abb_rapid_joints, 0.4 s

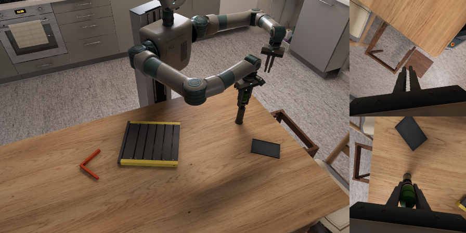R joints 94 9 -87 92 -87 93 -76, 573 60 151, 0 0 -100, -34 -94 0, 37. L joints 79 72 -70 115 -89 100 -27, 500 442 142, 0 0 -100, -94 -35 0, 10. Torso joints 610. Base. Camera 1065 -941 1114, -51 49 -71, 71 71 -2
T_ROB_R: MoveAbsJ [93.5,8.7,-87.5,92.2,-86.9,92.7,-76.4], vmax, fine, tool0;
T_ROB_R: g_MoveTo 36.6;
T_ROB_L: MoveAbsJ [78.6,72.2,-69.6,115.0,-89.3,100.1,-27.2], vmax, fine, tool0;
T_ROB_L: g_MoveTo 10.1;
Set_torso [610.0];
Set_base [0.0,0.0,0.0];

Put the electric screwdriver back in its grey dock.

T_ROB_R: MoveAbsJ [92.9,8.6,-87.9,92.1,-87.5,92.2,-76.3], vmax, fine, tool0;
T_ROB_R: g_MoveTo 26.7;
T_ROB_L: MoveAbsJ [78.6,72.2,-69.6,115.0,-89.3,100.1,-27.1], vmax, fine, tool0;
